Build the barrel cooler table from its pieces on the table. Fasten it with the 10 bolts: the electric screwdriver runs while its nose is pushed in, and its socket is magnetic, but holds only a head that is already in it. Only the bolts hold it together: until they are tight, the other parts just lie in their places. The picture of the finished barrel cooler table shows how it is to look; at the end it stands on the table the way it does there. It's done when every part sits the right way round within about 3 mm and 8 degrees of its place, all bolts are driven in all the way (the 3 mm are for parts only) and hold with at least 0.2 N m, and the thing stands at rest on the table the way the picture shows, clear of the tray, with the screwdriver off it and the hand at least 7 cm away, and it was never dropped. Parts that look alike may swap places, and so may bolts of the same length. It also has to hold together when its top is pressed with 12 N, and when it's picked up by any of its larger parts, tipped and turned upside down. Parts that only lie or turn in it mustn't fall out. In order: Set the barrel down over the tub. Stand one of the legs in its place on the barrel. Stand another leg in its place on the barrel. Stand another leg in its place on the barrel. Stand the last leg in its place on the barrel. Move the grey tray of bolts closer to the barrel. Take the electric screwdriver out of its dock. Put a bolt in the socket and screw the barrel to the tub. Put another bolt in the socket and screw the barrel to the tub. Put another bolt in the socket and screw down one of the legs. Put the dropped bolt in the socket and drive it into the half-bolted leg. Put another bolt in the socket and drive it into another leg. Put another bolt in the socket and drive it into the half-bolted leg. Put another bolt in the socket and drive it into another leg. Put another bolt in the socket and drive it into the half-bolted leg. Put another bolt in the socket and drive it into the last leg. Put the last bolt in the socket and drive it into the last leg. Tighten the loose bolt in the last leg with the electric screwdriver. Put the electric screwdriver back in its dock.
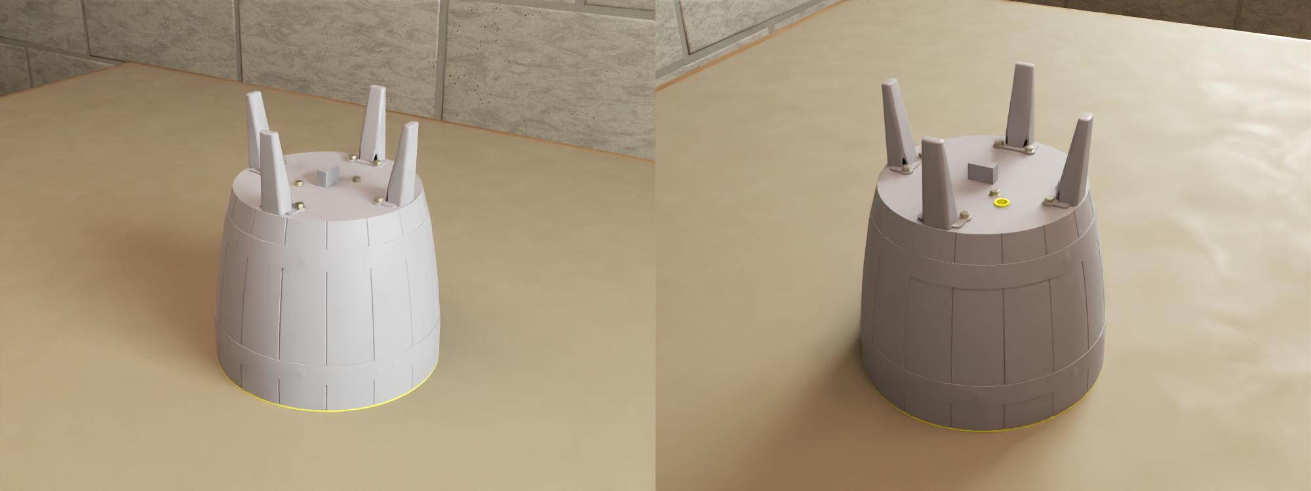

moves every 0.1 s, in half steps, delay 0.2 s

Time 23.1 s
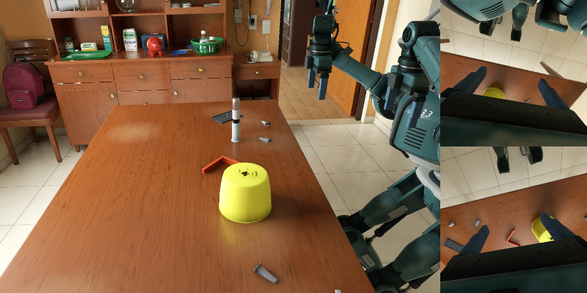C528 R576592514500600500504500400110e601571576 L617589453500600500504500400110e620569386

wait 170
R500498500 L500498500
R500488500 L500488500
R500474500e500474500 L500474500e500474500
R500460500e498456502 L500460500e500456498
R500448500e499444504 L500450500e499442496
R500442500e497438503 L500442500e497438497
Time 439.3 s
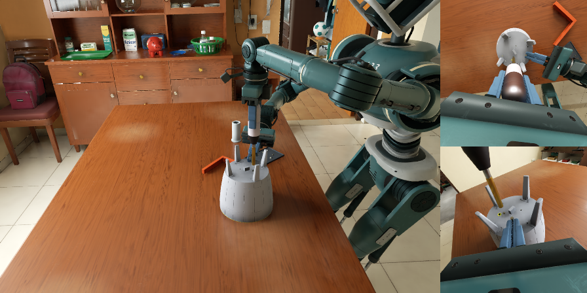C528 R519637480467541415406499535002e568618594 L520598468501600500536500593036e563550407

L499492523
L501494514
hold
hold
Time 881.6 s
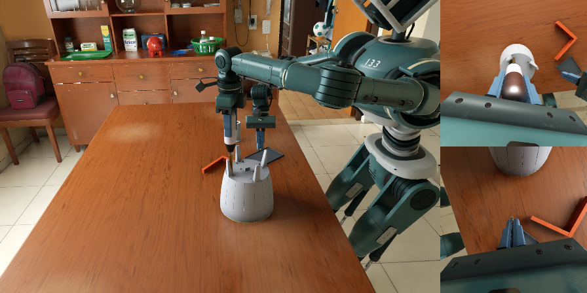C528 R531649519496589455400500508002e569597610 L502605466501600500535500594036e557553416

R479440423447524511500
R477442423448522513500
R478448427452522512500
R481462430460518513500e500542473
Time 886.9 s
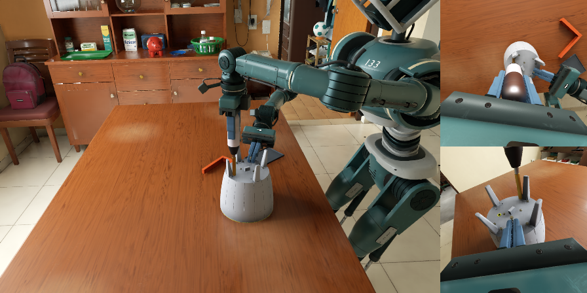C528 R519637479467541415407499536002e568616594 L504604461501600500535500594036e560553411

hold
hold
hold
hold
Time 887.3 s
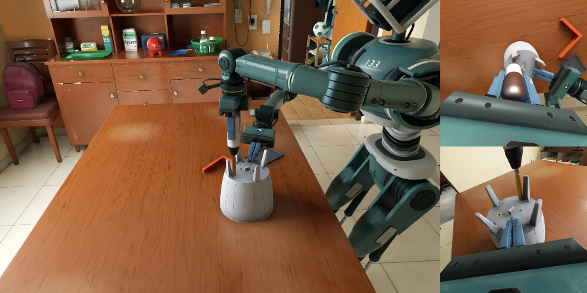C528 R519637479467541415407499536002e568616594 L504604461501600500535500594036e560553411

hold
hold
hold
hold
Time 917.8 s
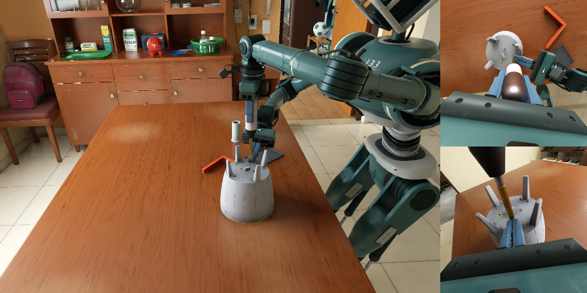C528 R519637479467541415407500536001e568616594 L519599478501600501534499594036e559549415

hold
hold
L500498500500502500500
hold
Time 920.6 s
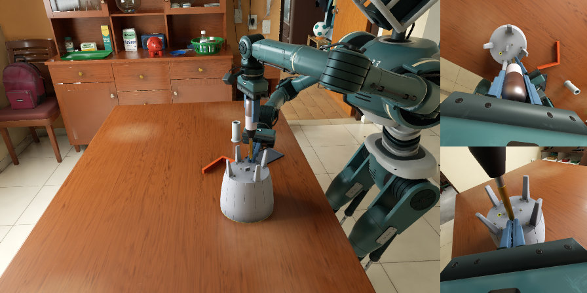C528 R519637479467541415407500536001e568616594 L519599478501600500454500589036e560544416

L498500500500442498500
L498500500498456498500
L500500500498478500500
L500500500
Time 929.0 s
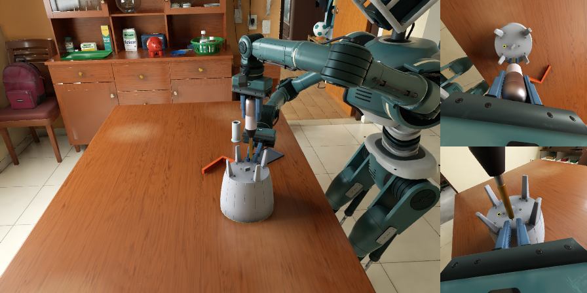C528 R519637480466541415407500537013e569617594 L518598479501600500419501558036e561542417

R521468561502500498496 L504494499500552500500
R519474561511512494500e519476549 L502496500502558500500
R515490558522528487500 L502498498502560500500e502504498
R511508549529540482500 L499498494500550500500
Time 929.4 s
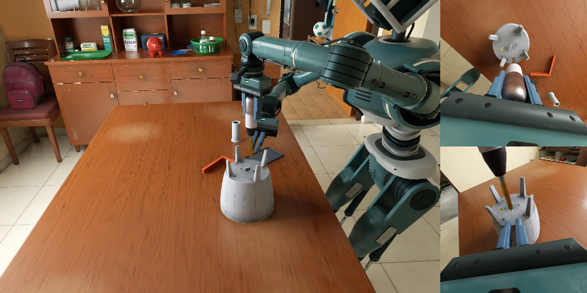C528 R523631491466543416407500538007e573613603 L519597479501600500441501581036e561543417

R505516542532546477500 L499496486500534502500
R504520536531550475500 L500498471500530502500
R503522534529550473500 L499498455500538500500
R505522534529548471500 L498498443500548500500
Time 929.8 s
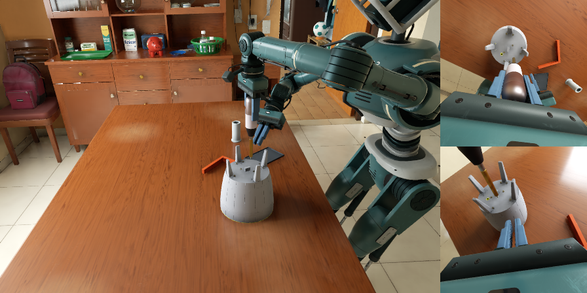C528 R525633501453564439422502563008e574613605 L519597477501600500469500595036e561544416

R508524535526548468500 L497500439502554500500
R511524534523548466500 L497500439500554500500
R513524534519548465500 L496500446500552500500
R515522534516548462500e474486467 L497502456500544500500
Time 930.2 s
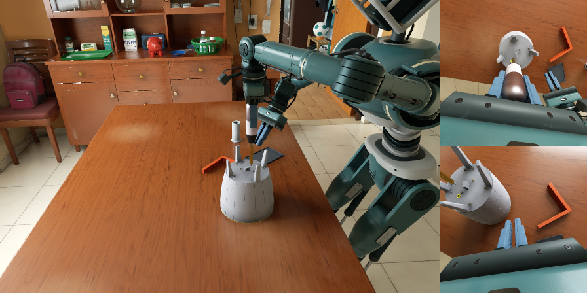C528 R527638509454585474452502588008e567615593 L518597463501600500509500600036e565548405

R517522533514548460500e473474479 L499506465500534500500
R517520531510548461500e472464492 L500510480500522500500
R518520529506548462500e476460503 L500512492
R516518529503550465500e482460510 L500510500
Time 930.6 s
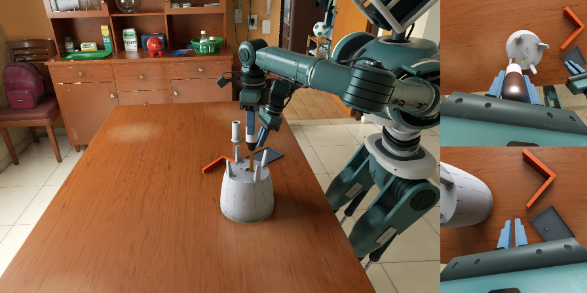C528 R530643516475597495486502599008e562611589 L517599456501600500534499594036e568550400

R516518529499554467500e495476513 L500506502
R516520527496556472500e502486520 L500506502
R514520528495556475500 L500506500
R514520528493556479500 L500506500
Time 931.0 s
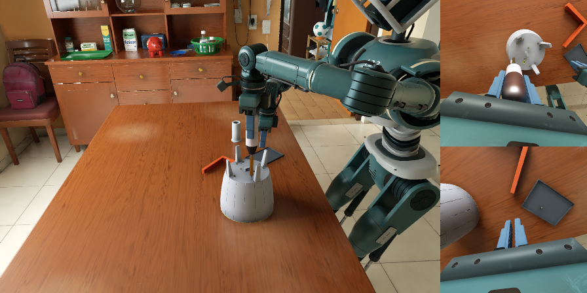C528 R533646521495600500520501598008e559606591 L517601456501600500535500594036e567551400

R513520530492558483500 L500504502
R512520528491560488500 L500502502
R512520528489560488500 L500502502
R512520528490560490500 L500502500
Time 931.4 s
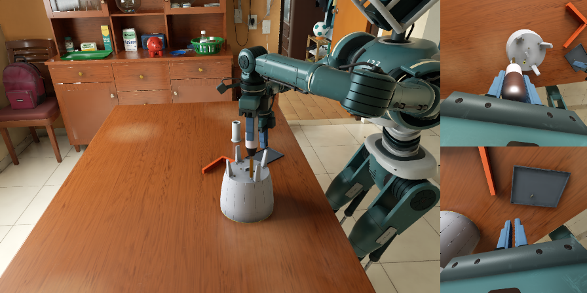C528 R536651527509599494558500581008e563607596 L517603456501600500535500594036e567552400

R510520527488558492500
R507520525488558492500
R506518527486560493500
R508520527487558495500
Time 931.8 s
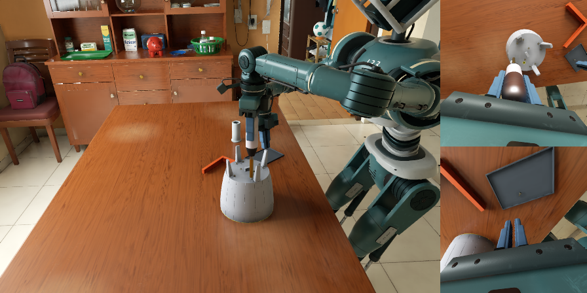C528 R539656534510597479590501544008e574611607 L517603456501600500535500594036e567552400

R507522525487556497500
R504530518489542498500
R502540510494524499500
R501538504498510498500
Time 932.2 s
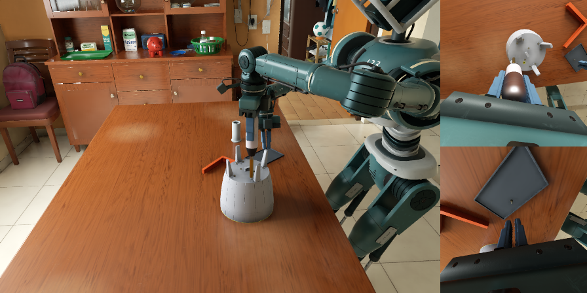C528 R540659538503595469600500510008e583612613 L517603456501600500535500594036e567552400

R500528502
R500514500
hold
hold
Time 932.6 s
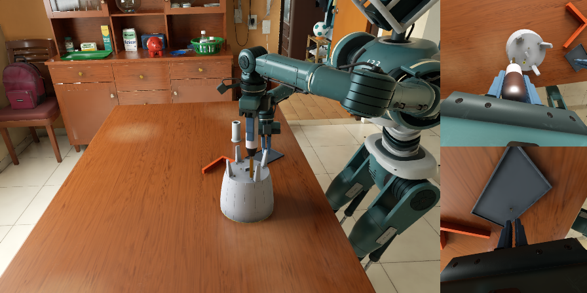C528 R540666539501594467600500502008e587614615 L517603456501600500535500594036e567552400

hold
R500500500
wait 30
R500506500500502500500 L500500500
R500516500 L500496500
R500524500 L502494500
R498526500500502500500
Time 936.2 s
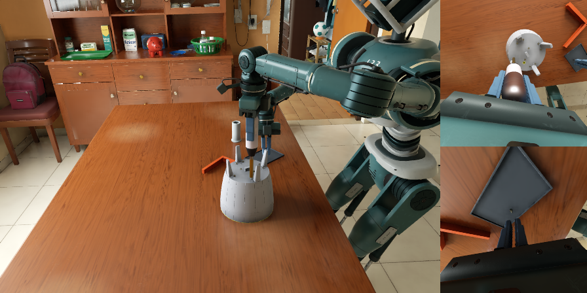C528 R540667539501594467600500502008e588615615 L517603456501600500535500594036e567552400

R500522500 L502496500
R502516500
R500510498 L502502500
R500508500 L502504500
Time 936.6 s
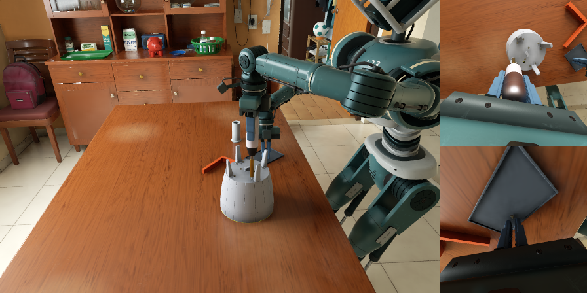C528 R540672539501594467600499501008e588616614 L518602456501600500535500594036e567552400

R500506500 L500502500
hold
hold
hold
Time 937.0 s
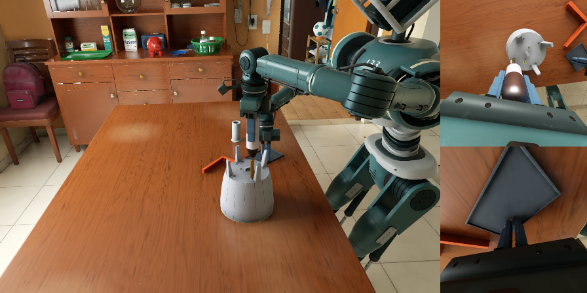C528 R540673539501594467600500501007e589617614 L518603455501600500535500594036e568552400

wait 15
L500500500
L500502500
L500506500
L498508500
L498510500
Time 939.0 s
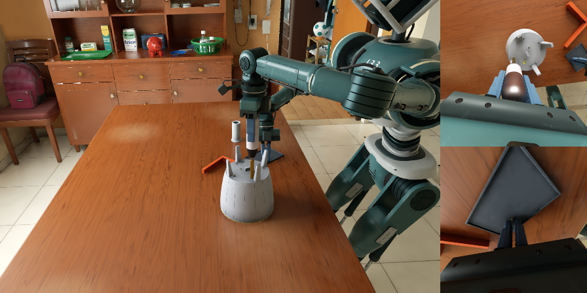C528 R540673539501594467600500501007e588617614 L518604455501600500535500594036e567552400

L498512500
L498510498
hold
L500508498
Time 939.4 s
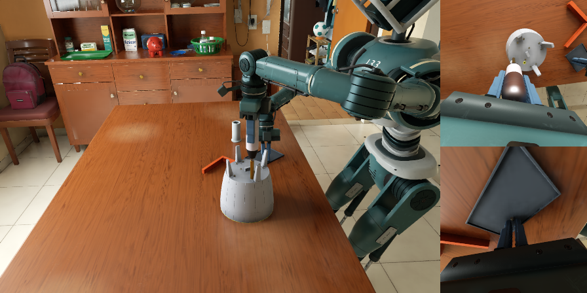C528 R540673539500594467600500501008e588617614 L518604456501600500535500594036e567553400

L500508502
hold
L499508504
L497508503
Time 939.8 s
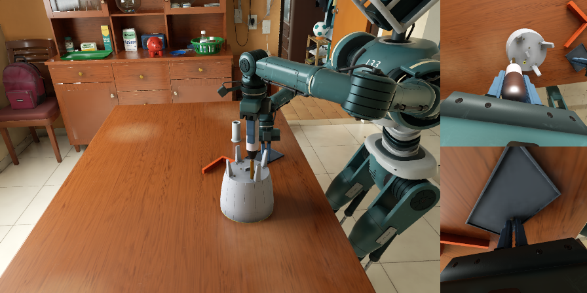C528 R540673539500594467600500501008e588617614 L518604455501600500535500594036e567553400

L496508501
R500502502500500500500 L496508499
L498508498
L499506496
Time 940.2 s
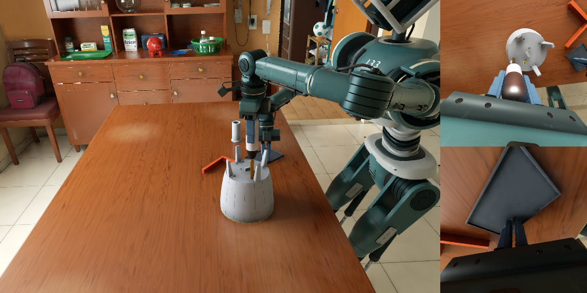C528 R540673539500594467600500501008e588617614 L518605456501600499535500594036e567553400

L500506498
L498506500
L498506502
hold
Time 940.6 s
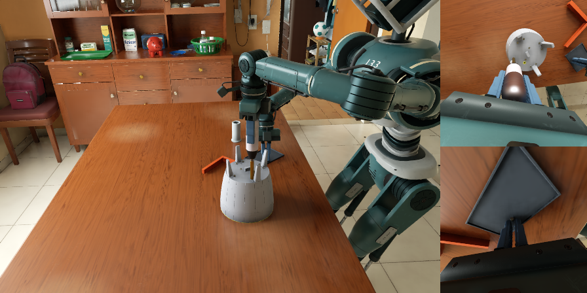C528 R540673539500594467600500501008e589617614 L518605455501600500535499594036e567553400

L498502500
L498500500
L498500500
L500500500
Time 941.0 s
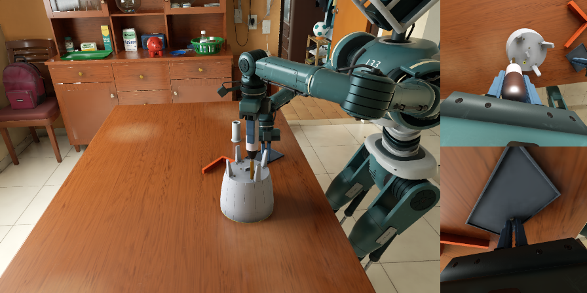C528 R540673539500594467600500501008e589617614 L518604456501600500535499594036e567553400

hold
hold
L498500500
hold
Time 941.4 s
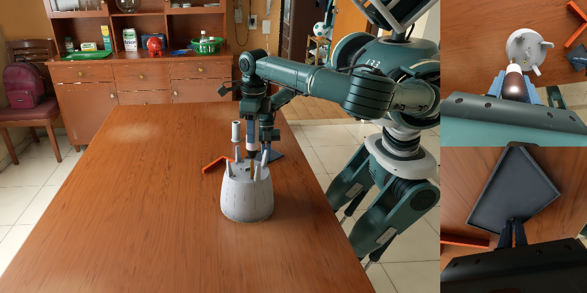C528 R540673539500594467600500501008e589617614 L518604455501600500535500594036e567553400

hold
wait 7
R500502500500500500493
hold
hold
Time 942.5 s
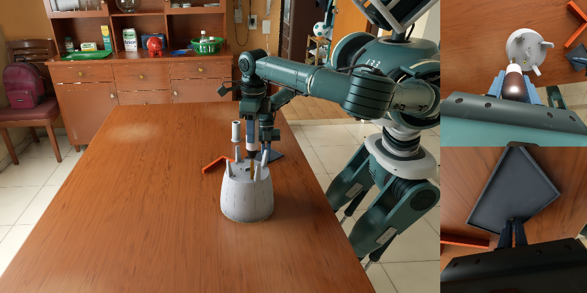C528 R540673539500594467600500501008e589617614 L518604456501600500535499594036e567553400

hold
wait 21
R500498500
R500488500
R499470496502496500500
